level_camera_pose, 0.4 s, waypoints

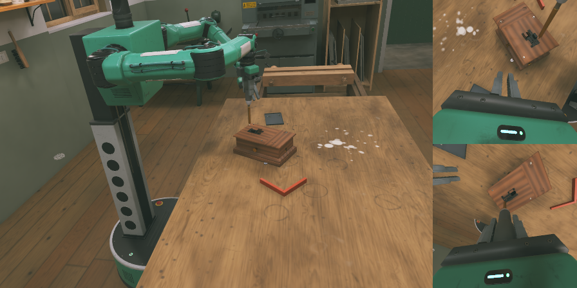R 90 504 1387, -1 100 4, 47 4 -88, 35. L 137 606 1562, 27 80 -54, -96 18 -23, 12. Base. Camera 801, -5 48 88, 100 10 0
R523626597499600504547504412035 L534651640527580446404518477012 B500500500

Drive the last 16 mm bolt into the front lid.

R521629596500600500547500412025 L539660650522589459410534526015 B500501500
